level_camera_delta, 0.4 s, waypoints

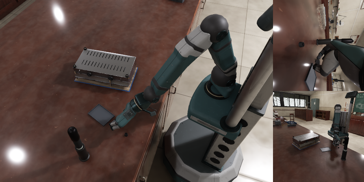R -116 904 540, -61 76 22, -52 -17 -84, 0, tips 18 35 106, 19 53 108, 7 44 70. Base. Camera 944, -1 78 63, 100 1 0

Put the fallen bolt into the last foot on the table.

R536497472521476516500t500502499i501498499m500500500 B500500500
